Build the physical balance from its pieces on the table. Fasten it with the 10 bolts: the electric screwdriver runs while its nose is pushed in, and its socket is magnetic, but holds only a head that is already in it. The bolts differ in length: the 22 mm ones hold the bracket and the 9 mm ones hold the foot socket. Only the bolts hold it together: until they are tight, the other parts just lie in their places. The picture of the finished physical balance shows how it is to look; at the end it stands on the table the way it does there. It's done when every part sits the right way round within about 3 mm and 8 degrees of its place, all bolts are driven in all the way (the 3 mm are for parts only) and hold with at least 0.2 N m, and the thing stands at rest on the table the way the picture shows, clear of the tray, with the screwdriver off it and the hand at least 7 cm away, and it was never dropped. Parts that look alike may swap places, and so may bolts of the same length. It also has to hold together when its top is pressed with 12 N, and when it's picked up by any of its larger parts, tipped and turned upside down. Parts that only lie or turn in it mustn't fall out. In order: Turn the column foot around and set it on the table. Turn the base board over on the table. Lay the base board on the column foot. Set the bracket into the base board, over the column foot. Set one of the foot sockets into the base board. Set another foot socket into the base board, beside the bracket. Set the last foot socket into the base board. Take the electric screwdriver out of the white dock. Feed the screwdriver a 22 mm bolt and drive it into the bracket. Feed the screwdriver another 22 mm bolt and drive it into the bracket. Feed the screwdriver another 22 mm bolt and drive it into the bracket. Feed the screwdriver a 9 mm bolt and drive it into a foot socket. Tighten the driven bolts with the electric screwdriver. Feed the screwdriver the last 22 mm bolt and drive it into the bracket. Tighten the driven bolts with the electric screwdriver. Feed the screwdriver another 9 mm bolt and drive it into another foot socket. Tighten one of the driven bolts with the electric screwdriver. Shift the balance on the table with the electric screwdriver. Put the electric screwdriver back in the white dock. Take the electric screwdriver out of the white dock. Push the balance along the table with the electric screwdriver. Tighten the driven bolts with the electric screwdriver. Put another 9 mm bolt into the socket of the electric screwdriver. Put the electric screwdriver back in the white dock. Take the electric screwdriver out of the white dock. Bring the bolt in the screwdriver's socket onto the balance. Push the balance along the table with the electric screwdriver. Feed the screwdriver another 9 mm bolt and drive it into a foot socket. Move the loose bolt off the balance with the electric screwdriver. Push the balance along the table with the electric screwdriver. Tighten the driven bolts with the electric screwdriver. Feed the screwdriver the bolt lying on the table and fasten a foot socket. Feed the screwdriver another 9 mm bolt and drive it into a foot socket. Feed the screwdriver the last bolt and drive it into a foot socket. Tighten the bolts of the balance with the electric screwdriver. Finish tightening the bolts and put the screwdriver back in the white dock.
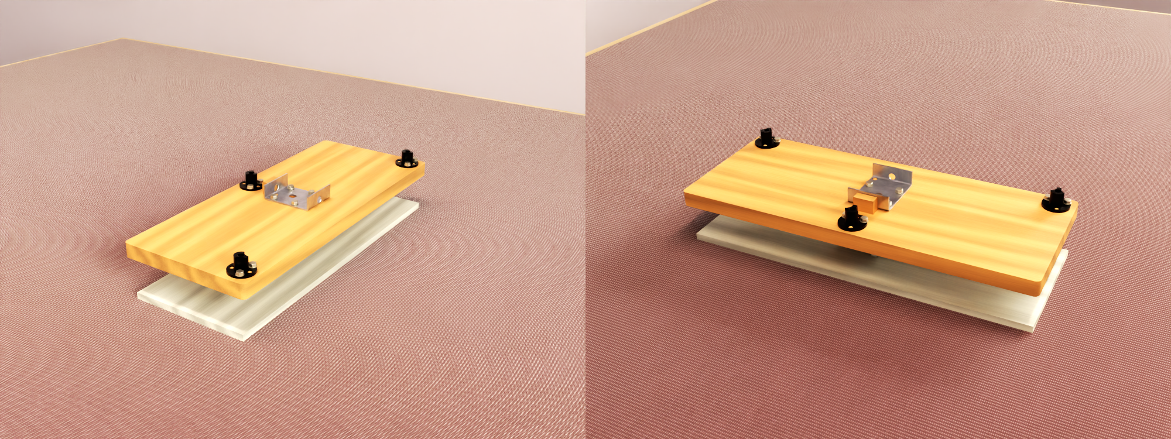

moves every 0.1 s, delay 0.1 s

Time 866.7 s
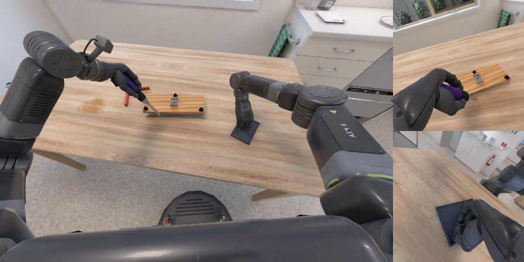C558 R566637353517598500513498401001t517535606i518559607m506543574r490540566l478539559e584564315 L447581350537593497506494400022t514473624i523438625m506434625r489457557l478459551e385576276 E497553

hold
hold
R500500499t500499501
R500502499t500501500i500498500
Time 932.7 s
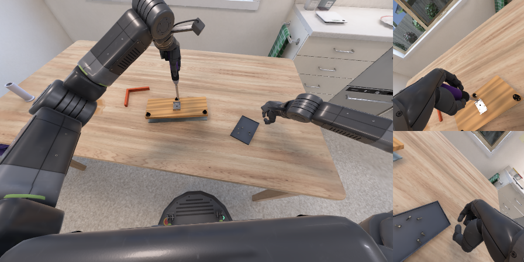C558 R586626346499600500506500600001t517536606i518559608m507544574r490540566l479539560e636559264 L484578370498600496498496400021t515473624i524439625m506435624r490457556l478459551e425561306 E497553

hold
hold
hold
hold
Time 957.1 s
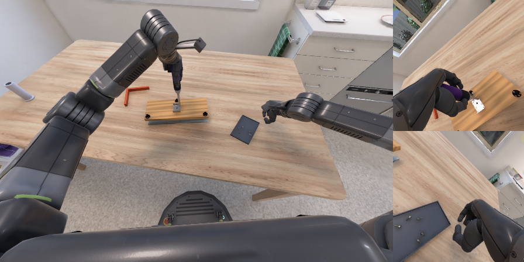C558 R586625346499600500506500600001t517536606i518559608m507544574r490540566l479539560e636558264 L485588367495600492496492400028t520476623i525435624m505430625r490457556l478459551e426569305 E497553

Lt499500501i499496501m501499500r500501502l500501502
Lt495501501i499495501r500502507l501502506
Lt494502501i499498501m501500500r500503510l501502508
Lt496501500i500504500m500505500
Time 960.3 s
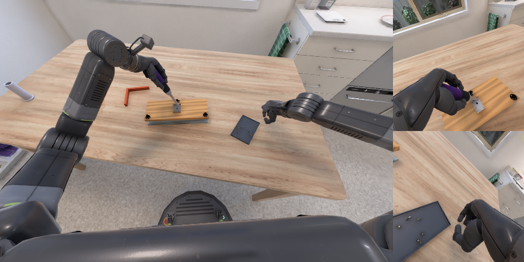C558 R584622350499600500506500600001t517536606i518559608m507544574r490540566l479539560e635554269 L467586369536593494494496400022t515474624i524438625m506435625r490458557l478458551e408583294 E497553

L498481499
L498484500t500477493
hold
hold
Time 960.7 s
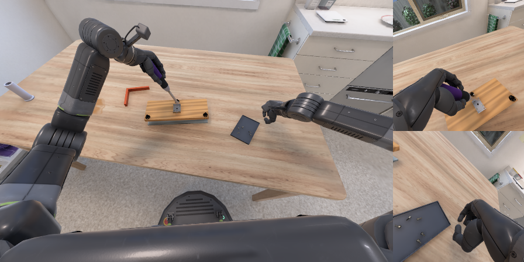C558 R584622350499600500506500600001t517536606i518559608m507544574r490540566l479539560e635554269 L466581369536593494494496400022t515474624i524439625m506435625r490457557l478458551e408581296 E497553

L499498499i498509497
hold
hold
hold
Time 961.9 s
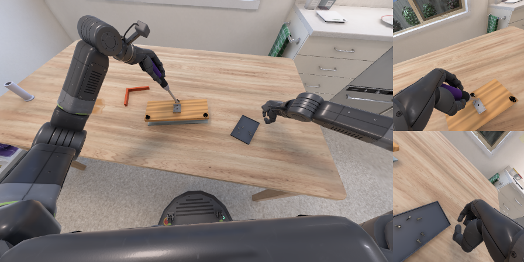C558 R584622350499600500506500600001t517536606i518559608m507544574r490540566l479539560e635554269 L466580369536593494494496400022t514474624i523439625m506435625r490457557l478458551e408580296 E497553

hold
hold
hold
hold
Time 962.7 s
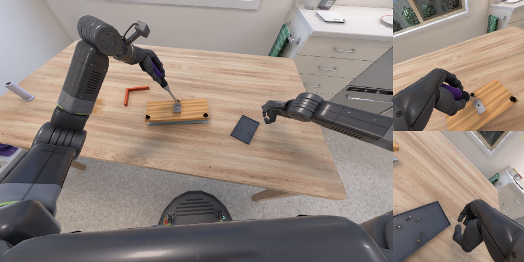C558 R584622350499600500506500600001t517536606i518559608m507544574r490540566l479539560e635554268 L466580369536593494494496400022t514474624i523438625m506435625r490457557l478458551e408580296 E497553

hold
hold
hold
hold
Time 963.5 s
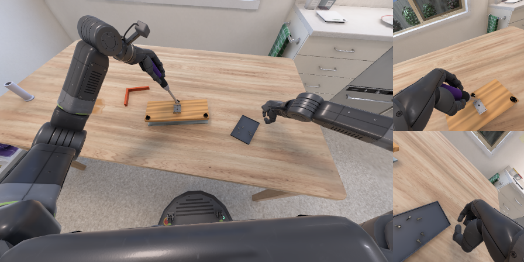C558 R584622350499600500506500600001t517536606i518559608m507544574r490540566l479539560e635554268 L466580369536593494494496400022t514474624i523439625m506435625r490457557l478458551e408580296 E497553

hold
hold
hold
hold
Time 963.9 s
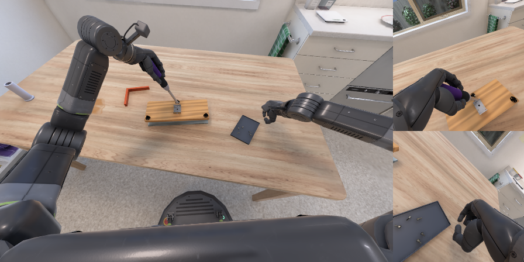C558 R584622350499600500506500600001t517536606i518559608m507544574r490540566l479539560e635554268 L466580369536593494494496400022t514474624i523438625m506435625r490457557l478458551e408580296 E497553

hold
Lt500477493
hold
hold
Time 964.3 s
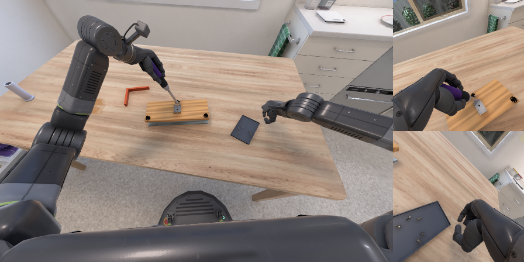C558 R584622350499600500506500600001t517536606i518559608m507544574r490540566l479539560e635554268 L466580369536593494494496400022t514474624i523439625m506435625r490457557l478458551e408580296 E497553

hold
hold
hold
hold
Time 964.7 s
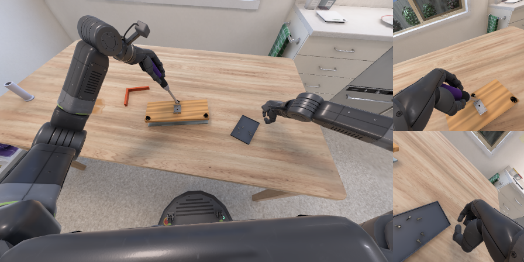C558 R584622350499600500506500600001t517536606i518559608m507544574r490540566l479539560e635554268 L466580369536593494494496400022t514474624i523439625m506435625r490457557l478458551e408580296 E497553

hold
hold
hold
hold
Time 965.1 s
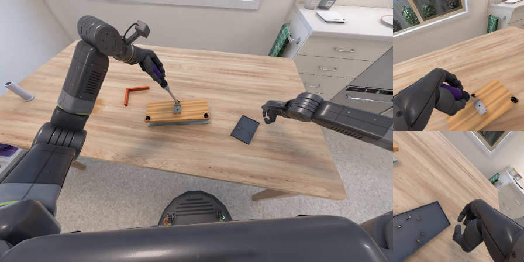C558 R584622350499600500506500600001t517536606i518559608m507544574r490540566l479539560e635554268 L466580369536593494494496400022t514474624i523439625m506435625r490457557l478458551e408580296 E497553

Li499509497
hold
hold
hold
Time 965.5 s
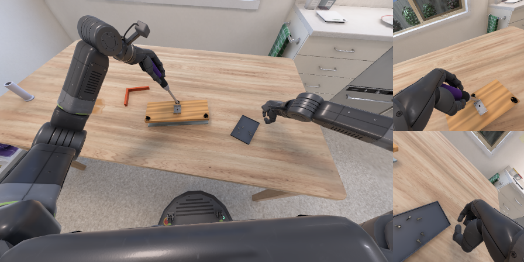C558 R584622350499600500506500600001t517536606i518559608m507544574r490540566l479539560e635554268 L466580369536593494494496400022t514474624i524439625m506435625r490457557l478458551e408580296 E497553

hold
hold
hold
hold
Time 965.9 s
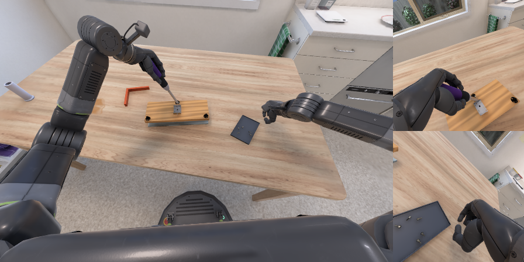C558 R584622350499600500506500600001t517536606i518559608m507544574r490540566l479539560e635554268 L466580369536593494494496400022t514474624i524439625m506435625r490457557l478458551e408580296 E497553

hold
hold
hold
hold
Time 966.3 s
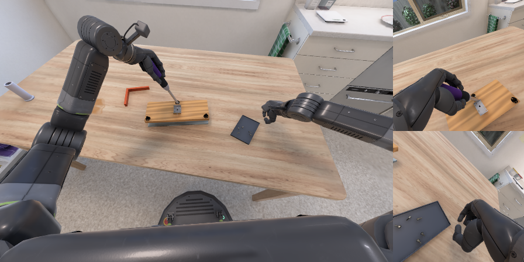C558 R584622350499600500506500600001t517536606i518559608m507544574r490540566l479539560e635554268 L466580369536593494494496400022t514474624i524439625m506435625r490457557l478458551e408580296 E497553

hold
hold
hold
hold
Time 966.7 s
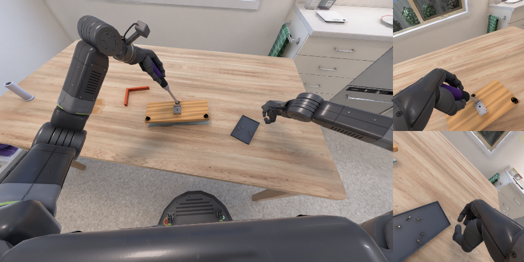C558 R584622350499600500506500600001t517536606i518559608m507544574r490540566l479539560e635554268 L466580369536593494494496400022t514474624i524439625m506435625r490457557l478458551e408580296 E497553

hold
hold
hold
L502497497500500501500
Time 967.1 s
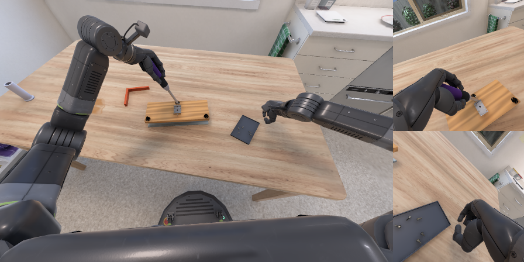C558 R584622350499600500506500600001t517536606i518559608m507544574r490540566l479539560e635554268 L466580369536593494494496400022t514474624i524439625m506435625r490457557l478458551e408580296 E497553

L506496495500500504500
L514495491501500509500
L522494486501501514500
L530493482501501519500
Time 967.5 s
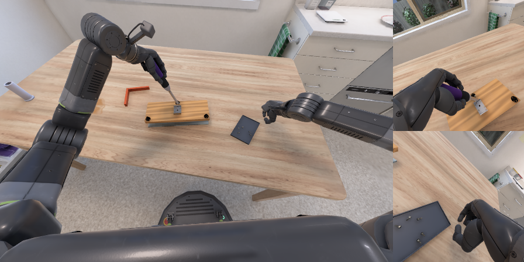C558 R584622350499600500506500600001t517536606i518559608m507544574r490540566l479539560e635554268 L470580367528596495494496400022t514474624i524439625m506435625r490457557l478458551e411578299 E497553

L534494480501501521500
L531497481501501519500
L524501486500501514500
L513502491500501509500
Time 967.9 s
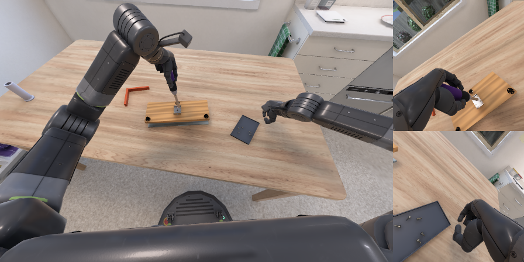C558 R584622350499600500506500600001t517536606i518559608m507544574r490540566l479539560e634554269 L480578361504600496494496400022t514474624i524439625m506435625r490457557l478458551e419572305 E497553

L505502495
L501501497
L500500499500500500500
hold
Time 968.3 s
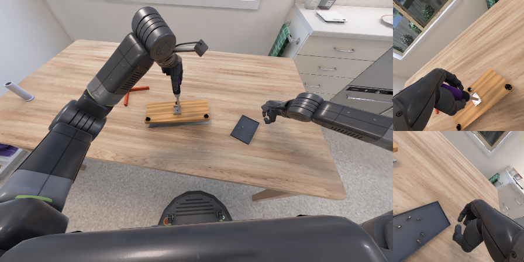C558 R586625346499600500506500600001t517536606i518559608m507544574r490540566l479539560e636558264 L486583355496600496493496400022t514474624i524439625m506435625r490457557l478458551e425575303 E497553

L499498499
hold
hold
hold
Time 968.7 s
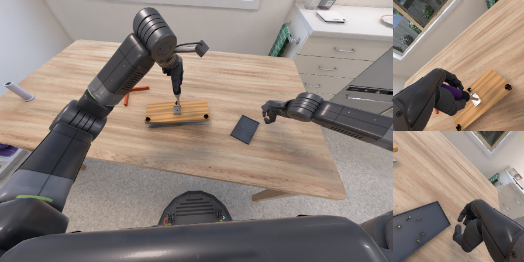C558 R586625346499600500506500600001t517536606i518559608m507544574r490540566l479539560e636558264 L486583355496600496493496400022t514474624i524439625m506435625r490457557l478458551e425575303 E497553

hold
hold
hold
hold
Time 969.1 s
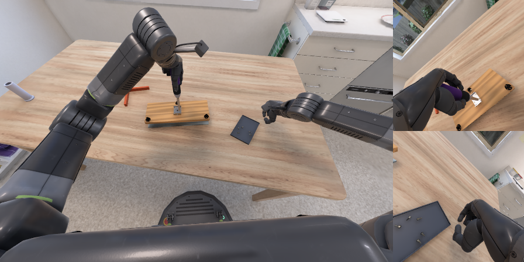C558 R583622350499600500506500600001t517536606i518559608m507544574r490540566l479539560e634554269 L484580359496600496494495400022t514474624i524439625m506435625r490457557l478458551e423571306 E497553

hold
hold
hold
hold
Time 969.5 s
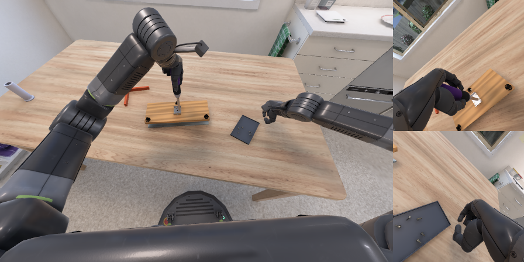C558 R583622350499600500506500600001t517536606i518559608m507544574r490540566l479539560e634554269 L484580359496600496494495400022t514474624i524439625m506435625r490457557l478458551e423571306 E497553

hold
hold
hold
hold
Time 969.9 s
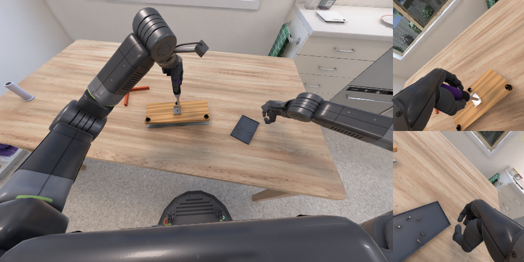C558 R583622350499600500506500600001t517536606i518559608m507544574r490540566l479539560e634554269 L484580359496600496494495400022t514474624i524439625m506435625r490457557l478458551e423571306 E497553

hold
hold
hold
hold
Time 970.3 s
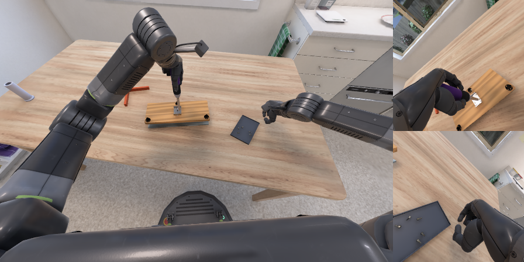C558 R583622350499600500506500600001t517536606i518559608m507544574r490540566l479539560e634554269 L484580359496600496494495400022t514474624i524439625m506435625r490457557l478458551e423571306 E497553

hold
hold
hold
hold
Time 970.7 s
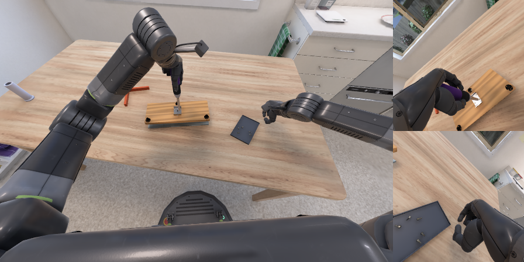C558 R583622350499600500506500600001t517536606i518559608m507544574r490540566l479539560e634554269 L484580359496600496494495400022t514474624i524439625m506435625r490457557l478458551e423571306 E497553

hold
hold
hold
hold
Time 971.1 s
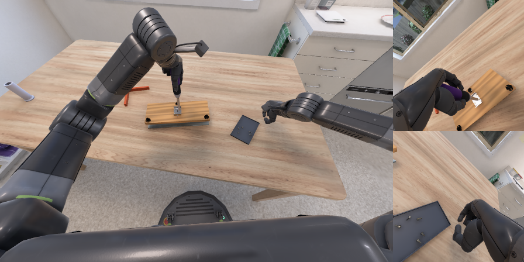C558 R583622350499600500506500600001t517536606i518559608m507544574r490540566l479539560e634554269 L484580359496600496494495400022t514474624i524439625m506435625r490457557l478458551e423571306 E497553

hold
hold
hold
hold
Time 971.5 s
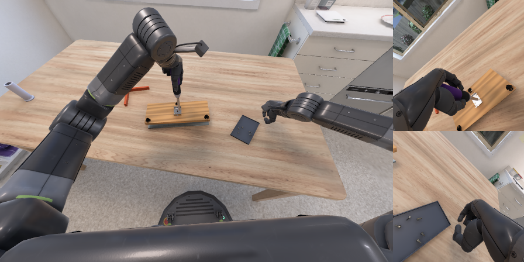C558 R583622350499600500506500600001t517536606i518559608m507544574r490540566l479539560e634554269 L484580359496600496494495400022t514474624i524439625m506435625r490457557l478458551e423571306 E497553

hold
hold
hold
Li498510496
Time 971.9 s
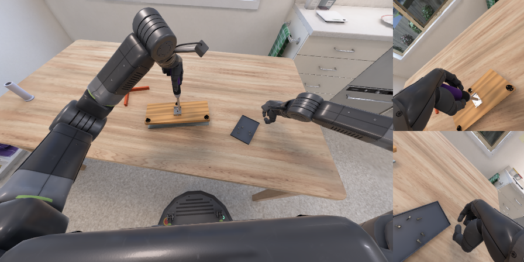C558 R583622350499600500506500600001t517536606i518559608m507544574r490540566l479539560e634554269 L484580359496600496494495400022t514474624i524439625m506435625r490457557l478458551e423571306 E497553

Lt501477492
hold
Li498510497
hold
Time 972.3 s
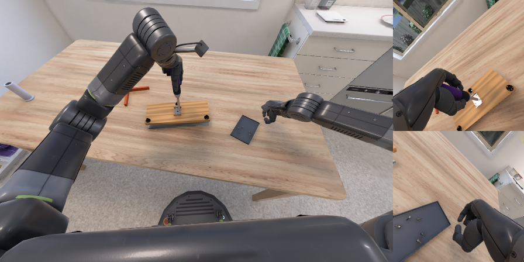C558 R583622350499600500506500600001t517536606i518559608m507544574r490540566l479539560e634554269 L484580359496600496494495400022t514474624i523439624m506435625r490457557l478458551e423571306 E497553

Lt501477493
hold
hold
hold
